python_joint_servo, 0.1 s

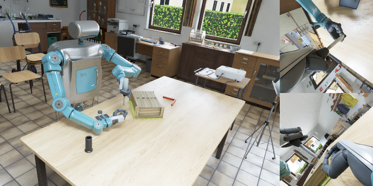R joints 37 13 -40 56 141 -57 -21, 497 13 125, -39 91 18, 92 39 2, 0, tips 17 39 106, 19 51 107, 6 44 67. L joints 67 28 -70 121 13 -71 -34, 553 41 259, 93 21 -29, -12 94 32, 0, tips 37 -65 102, 20 -34 73, 6 -34 71. Torso joints 290. Base. Camera 1308 -997 841, -51 76 -40, 80 59 10
right.servo_j([0.638, 0.232, -0.691, 0.973, 2.461, -1.003, -0.367])
right.gripper.move(0.000)
right.move_thumb(0.017, 0.039, 0.106)
right.move_index(0.019, 0.051, 0.107)
right.move_middle(0.006, 0.044, 0.067)
left.servo_j([1.175, 0.494, -1.230, 2.119, 0.222, -1.239, -0.596])
left.gripper.move(0.000)
left.move_thumb(0.037, -0.065, 0.102)
left.move_index(0.020, -0.034, 0.073)
left.move_middle(0.006, -0.034, 0.071)
torso.move(0.290)
base.move(0.000, 0.000, 0.000)

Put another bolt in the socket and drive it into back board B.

right.servo_j([0.678, 0.238, -0.729, 0.968, 2.392, -1.085, -0.440])
right.gripper.move(0.003)
right.move_thumb(0.017, 0.034, 0.107)
right.move_index(0.018, 0.060, 0.108)
right.move_middle(0.006, 0.044, 0.074)
left.servo_j([1.188, 0.545, -1.209, 2.100, 0.289, -1.221, -0.620])
left.move_thumb(0.034, -0.069, 0.100)
left.move_index(0.022, -0.043, 0.055)
left.move_middle(0.006, -0.042, 0.054)
